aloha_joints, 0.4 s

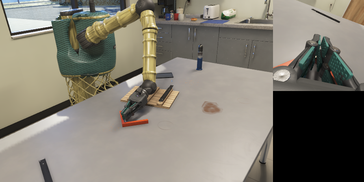R joints 117 12 -37 104 -81 -47 -20, 495 -817 815, -38 -88 -27, -92 40 0, 5. Torso joints 525. Base. Camera 776 -1711 1374, -21 88 -42, 98 21 -6
[2.043, 0.205, -0.649, 1.813, -1.411, -0.822, -0.342, 0.05, 0.525, 0.000, 0.000, 0.000]

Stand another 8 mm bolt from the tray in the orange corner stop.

[2.036, 0.206, -0.647, 1.808, -1.410, -0.821, -0.339, 0.00, 0.525, 0.000, 0.000, 0.000]
